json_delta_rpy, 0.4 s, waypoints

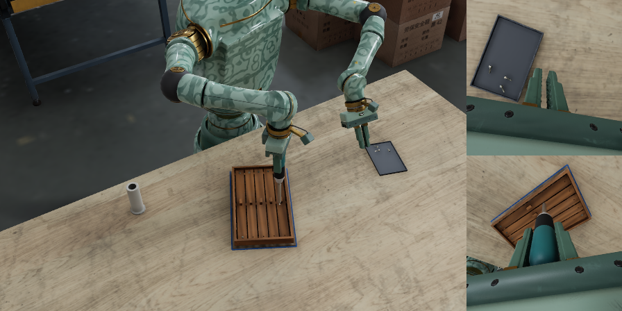R 576 -328 243, 1 1 -100, 45 -89 0, 31. L 602 58 71, 48 -18 -86, -41 -91 -4, 9. Base. Camera 1344 -1165 1374, -54 47 -69, 69 72 -5

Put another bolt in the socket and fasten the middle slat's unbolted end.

{"right": {"position": {"x": 0.7, "y": -83.7, "z": -17.9}, "rotation": {"roll": -0.2, "pitch": 0.1, "yaw": -0.1}, "grip": 0.00}, "left": {"position": {"x": 23.9, "y": 72.8, "z": -16.7}, "rotation": {"roll": 7.8, "pitch": 21.3, "yaw": -0.7}, "grip": 0.09}, "base": {"forward": 0.0, "left": -0.1, "turn_left": 0.0}}
